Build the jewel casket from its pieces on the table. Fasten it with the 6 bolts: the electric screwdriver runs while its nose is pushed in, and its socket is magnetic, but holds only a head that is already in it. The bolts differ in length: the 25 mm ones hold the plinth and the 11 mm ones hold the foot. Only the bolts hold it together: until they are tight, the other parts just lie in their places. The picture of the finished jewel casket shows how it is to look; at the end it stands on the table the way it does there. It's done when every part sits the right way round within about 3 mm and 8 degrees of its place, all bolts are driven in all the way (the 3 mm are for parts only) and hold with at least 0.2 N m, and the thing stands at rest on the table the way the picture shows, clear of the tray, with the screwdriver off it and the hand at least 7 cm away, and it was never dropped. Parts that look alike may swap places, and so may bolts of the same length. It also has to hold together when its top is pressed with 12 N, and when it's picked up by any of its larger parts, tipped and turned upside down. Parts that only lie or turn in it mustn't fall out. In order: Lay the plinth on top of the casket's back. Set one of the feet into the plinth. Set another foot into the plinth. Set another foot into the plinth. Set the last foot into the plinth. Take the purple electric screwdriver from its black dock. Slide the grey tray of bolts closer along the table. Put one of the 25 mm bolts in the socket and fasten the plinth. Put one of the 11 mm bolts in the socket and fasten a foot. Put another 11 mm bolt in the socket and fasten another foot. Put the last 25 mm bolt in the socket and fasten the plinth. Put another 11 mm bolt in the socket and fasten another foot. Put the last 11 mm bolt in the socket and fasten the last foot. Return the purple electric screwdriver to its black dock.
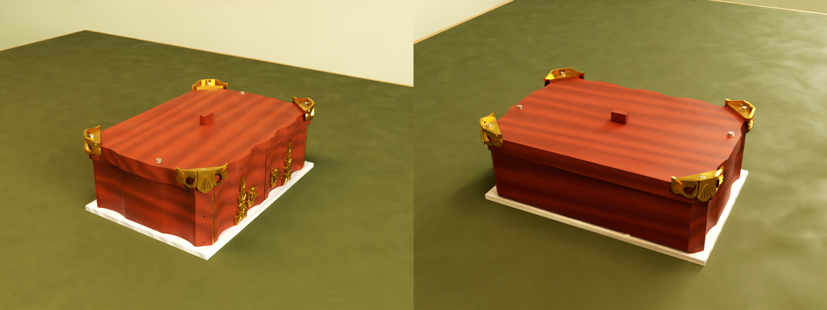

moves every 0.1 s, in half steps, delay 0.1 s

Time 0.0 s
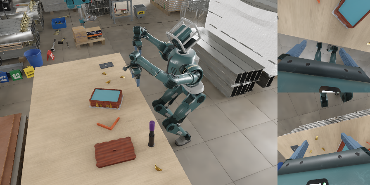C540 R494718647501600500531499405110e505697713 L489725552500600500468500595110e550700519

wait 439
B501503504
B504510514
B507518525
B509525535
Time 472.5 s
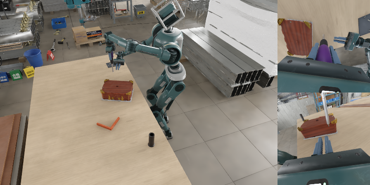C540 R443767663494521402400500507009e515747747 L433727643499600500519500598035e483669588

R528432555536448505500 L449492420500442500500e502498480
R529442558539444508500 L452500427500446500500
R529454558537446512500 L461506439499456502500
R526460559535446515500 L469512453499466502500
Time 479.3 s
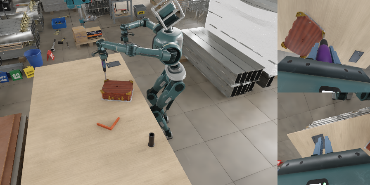C540 R461743722501600500530499405009e515695775 L419734621499600500463500593035e483673580

hold
hold
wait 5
L500502500
L500506500
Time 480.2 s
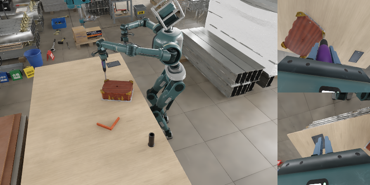C540 R462743722501600500530499405009e515695775 L419734621499600500463500593035e483673580

L502510501
L500514500
L500512500
hold
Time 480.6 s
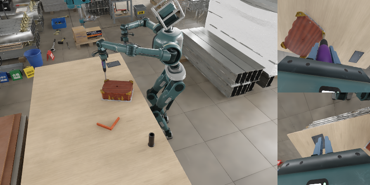C540 R462742722500600500530499405009e515695775 L419734621499600500463500593035e483673580

hold
L500510500
hold
hold
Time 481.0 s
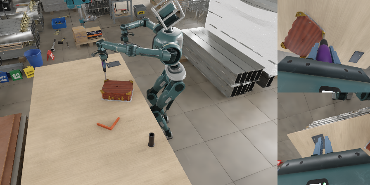C540 R462742722500600500530499405009e515695775 L419735621499600499463500593035e483674580

hold
hold
L500510500
hold
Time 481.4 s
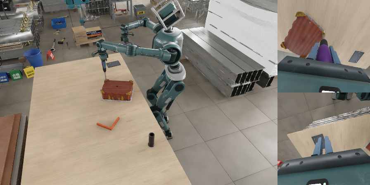C540 R462742722500600500530499405009e515695775 L419735621499600500463500593035e483674580

hold
hold
hold
hold
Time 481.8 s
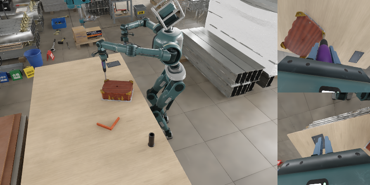C540 R462742722500600500530499405009e515695775 L419735621499600500463500593035e483674580

L500510500
hold
hold
L500510500
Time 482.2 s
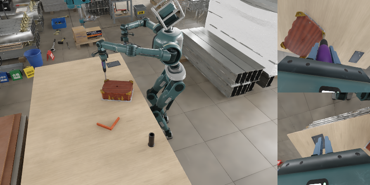C540 R462742722500600500530499405009e515695775 L419735621499600500463500593035e483674580

hold
hold
L500510500
hold
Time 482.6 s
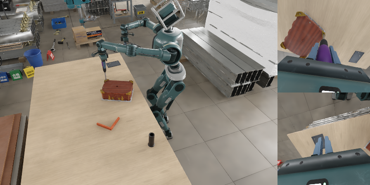C540 R462742722500600500530499405009e515695775 L419735621499600500463500593035e483674580

hold
L500510500
hold
hold
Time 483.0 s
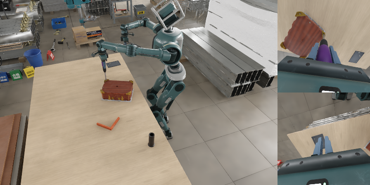C540 R462742722500600500530499405009e515695775 L419735621499600500463500593035e483674580

hold
hold
L502510501
hold
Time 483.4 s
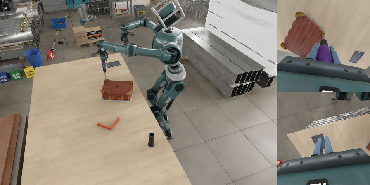C540 R462742722500600500530499405009e515695775 L419735621499600500463500593035e483674580

hold
L500510500
hold
hold
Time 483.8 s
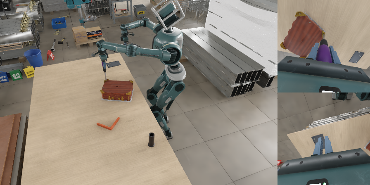C540 R462742722500600500530499405009e515695775 L419735621499600499463500593035e483674580

L500510500501500498500
hold
hold
hold
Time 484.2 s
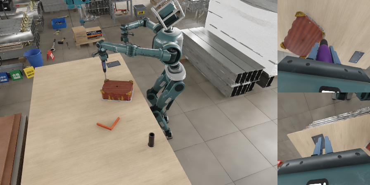C540 R462742722500600500530499405009e515695775 L419735621499600500463500593035e483674580

hold
hold
hold
hold
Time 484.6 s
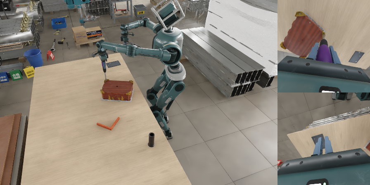C540 R462742722500600500530499405009e515695775 L419736621499600500463500593035e483674580

hold
hold
hold
hold
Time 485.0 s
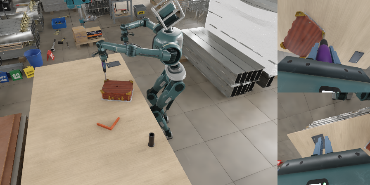C540 R462742722500600500530499405009e515695775 L419736621499600500463500593035e483674580

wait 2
L502502501
L502490501
L502476501
L502464501
L502458501
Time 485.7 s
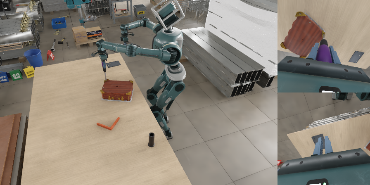C540 R461743722501600500530499405009e515695775 L419734621499600500463500593035e483673580

L500466500
L500478500
L500490500
hold
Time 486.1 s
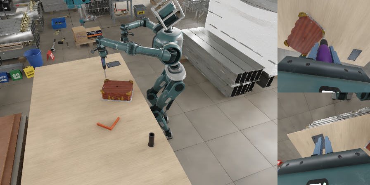C540 R461742722501600500530499405009e515695775 L419727621500600500463500593035e484671581

L500498500
hold
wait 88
L500490500
L500478500
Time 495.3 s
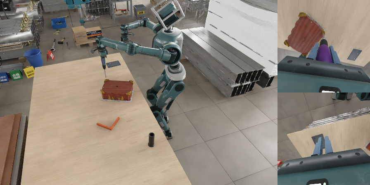C540 R462743722501600500530499405009e515695775 L419727621500600500463500593035e484670581

L500466500
L500458500
L499460502
L500470500
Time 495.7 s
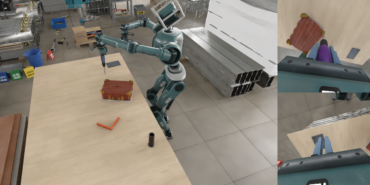C540 R462743722501600500530499405009e515695775 L419720621500600500463500593035e484668582

L500480500
hold
L502496501
hold
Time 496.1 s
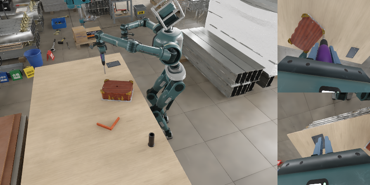C540 R462743722501600500530499405009e515695775 L419717621500600500463500593035e484667583

hold
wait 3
B500499502
B501495513
L500498500 B502489531
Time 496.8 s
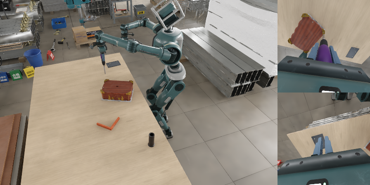C540 R461742722501600500530499405009e515695775 L419717621500600500462500593035e485667583

B503483549
B504480559
B505479562
B504480558
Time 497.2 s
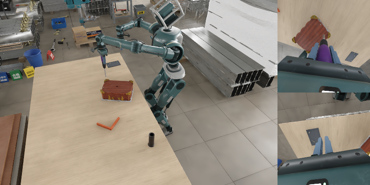C540 R450742713501600500544499410009e498695773 L423717607500600500449500586035e492667579

B503484545
B502490528
hold
hold
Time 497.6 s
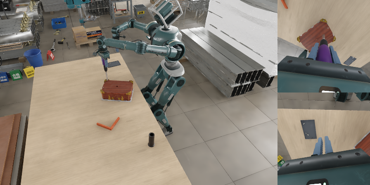C540 R441743705501600500554499416009e480695770 L427717596500600500440500580035e500667577

hold
hold
hold
hold
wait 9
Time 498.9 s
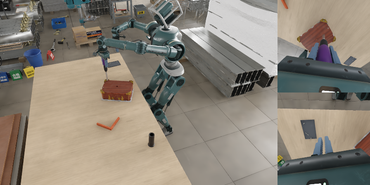C540 R441743705501600500554499416009e480695769 L427717596500600500440500580035e500667577

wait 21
R500500500500500500503
R495498504499510502500
R491496508498524503500
R483494513497540505500
R477496519497554510500
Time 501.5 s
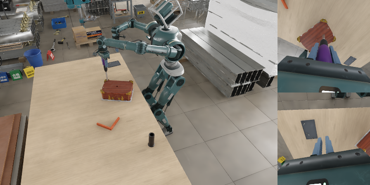C540 R440742706499600499547499411012e480695770 L427717596500600500440500580035e500667576

R475500525499562511500
R474504526499566511500
R472508525500568512500
R474512526502568513500
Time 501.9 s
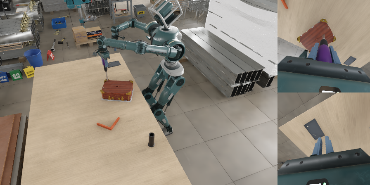C540 R435742711492600499505500400012e483695772 L427717596500600500440500580035e500667576

R474518526502568513500
R474522526502568513500
R475524525505568512500
R476528526507568511500
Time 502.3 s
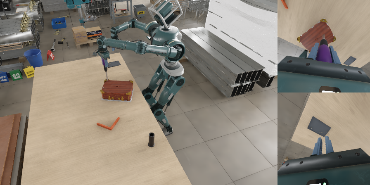C540 R430745716486599506462500407012e483696772 L427717596500600500440500580035e500667576

R478532527508568509500
R480536528508568507500e480506482
R480542528510568506500
R478546527510566506500
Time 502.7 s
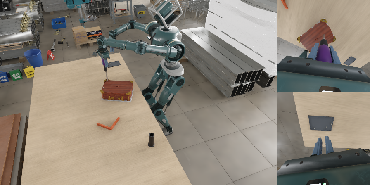C540 R425753722486597520418500443012e480698769 L427717596500600500440500580035e500667576

R480556528511568504500
R481562529511568504500
R482574527512566502500
R483588525511564501500
